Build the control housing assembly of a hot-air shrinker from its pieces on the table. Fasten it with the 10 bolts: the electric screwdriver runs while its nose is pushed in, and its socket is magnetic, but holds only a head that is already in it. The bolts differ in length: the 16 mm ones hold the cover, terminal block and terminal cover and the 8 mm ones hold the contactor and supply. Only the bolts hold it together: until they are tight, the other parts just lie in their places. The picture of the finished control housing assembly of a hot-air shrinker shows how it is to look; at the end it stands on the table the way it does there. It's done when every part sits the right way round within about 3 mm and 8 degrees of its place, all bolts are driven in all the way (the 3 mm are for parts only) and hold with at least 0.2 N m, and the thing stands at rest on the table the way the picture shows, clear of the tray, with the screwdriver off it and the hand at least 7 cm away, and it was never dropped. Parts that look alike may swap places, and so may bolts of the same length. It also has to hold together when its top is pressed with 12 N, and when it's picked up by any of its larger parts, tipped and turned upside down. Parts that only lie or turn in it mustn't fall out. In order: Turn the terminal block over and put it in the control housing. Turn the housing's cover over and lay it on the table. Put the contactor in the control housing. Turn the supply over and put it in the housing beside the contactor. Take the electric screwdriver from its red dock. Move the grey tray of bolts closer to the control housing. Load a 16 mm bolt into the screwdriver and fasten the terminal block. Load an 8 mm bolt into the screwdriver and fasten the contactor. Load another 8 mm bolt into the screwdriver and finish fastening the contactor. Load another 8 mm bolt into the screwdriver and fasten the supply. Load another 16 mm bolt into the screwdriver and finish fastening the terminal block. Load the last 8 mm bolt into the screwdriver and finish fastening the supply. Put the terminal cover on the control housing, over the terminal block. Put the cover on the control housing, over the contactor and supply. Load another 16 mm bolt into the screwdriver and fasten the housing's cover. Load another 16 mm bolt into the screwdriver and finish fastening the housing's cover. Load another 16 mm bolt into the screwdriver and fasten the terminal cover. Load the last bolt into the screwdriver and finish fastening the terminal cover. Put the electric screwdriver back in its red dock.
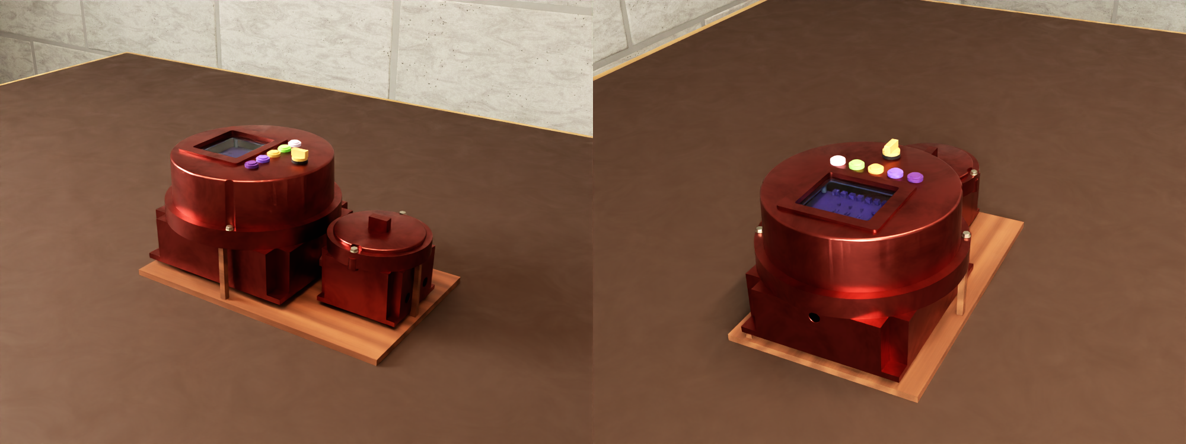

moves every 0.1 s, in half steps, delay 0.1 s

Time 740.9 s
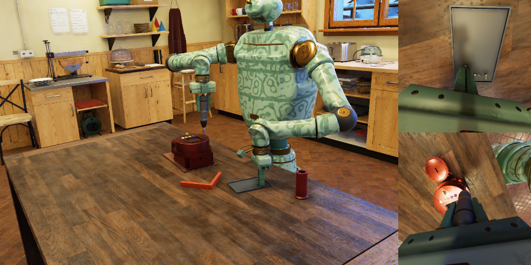C517 R499601652498600498597503522036e466551717 L550657568500600501490499599002e620592555

R499492502 L500474503500496500500
R500486503 L498470503500482500500
R502478504 L492472507500464500500
R504452505 L487476510500442500500
R505434504e497456498 L485482516501426498500e482510506
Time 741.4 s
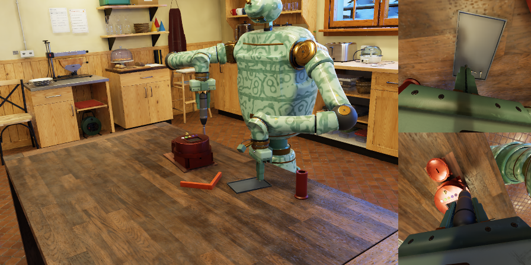C517 R499595653498600498597503522036e465546717 L548651569500600500464499593002e619591553

R504426501 L484482518500416500500
R504428498 L481482521500408500500
R504448488 L482482519500406500500
R506470479 L484484521500406500500e477510507
R507488475 L484484518500406500500
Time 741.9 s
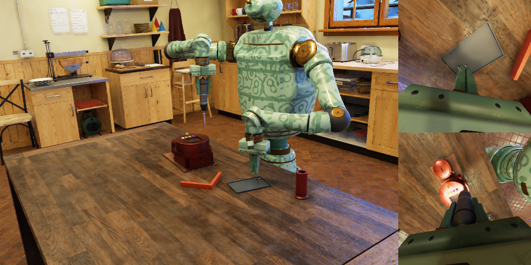C517 R500581651498600498597503522036e465535714 L543646574500600500406500535002e613593554

R508496476 L482484519500406500500
R507498475 L482484519500404500500
R507498475 L481484518500404500500e474506505
R507498475500500500500 L482486519501406498500
R507498475 L481488521500404500500
